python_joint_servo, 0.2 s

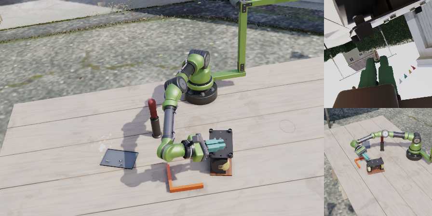R joints 31 74 30 36 -16 140 28, 519 -19 160, -20 95 -24, -96 -14 25, 8. Camera 1516 -245 1210, -77 2 -64, 11 99 -11
arm.servo_j([0.538, 1.299, 0.528, 0.635, -0.277, 2.443, 0.490])
arm.gripper.move(0.008)

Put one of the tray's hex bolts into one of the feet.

arm.servo_j([0.506, 1.362, 0.594, 0.588, -0.227, 2.419, 0.389])
arm.gripper.move(0.000)
